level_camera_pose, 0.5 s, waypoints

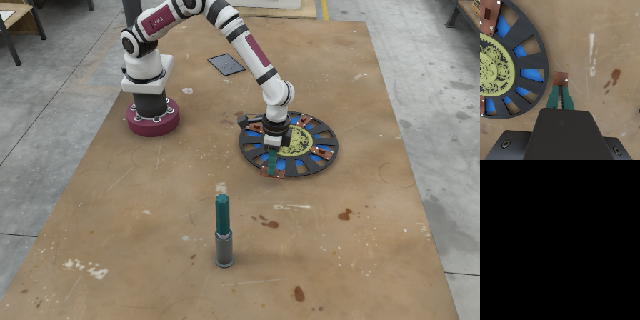R 89 745 747, 0 100 0, -24 0 -97, 7. Camera 1563, 0 69 72, 100 0 0
R522686437500600500476500403007

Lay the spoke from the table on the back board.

R523686449500600499548500412000
